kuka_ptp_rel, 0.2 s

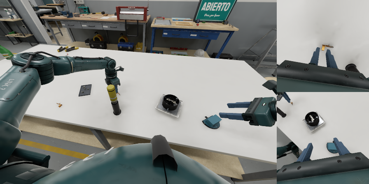R joints 73 94 -83 122 -77 43 -28, 415 -313 169, 45 48 -75, 74 -67 2, 70. L joints 88 34 -112 64 99 -69 -13, 571 267 34, 0 0 -100, -67 -74 1, 22. Torso joints 352. Base. Camera 109 15 522, 69 13 -71, 18 -98 0

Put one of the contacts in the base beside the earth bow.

L: PTP_REL {A1 -1.32, A2 -0.50, A3 0.08, A4 -0.98, A5 -0.36, A6 0.93, A7 -0.27}
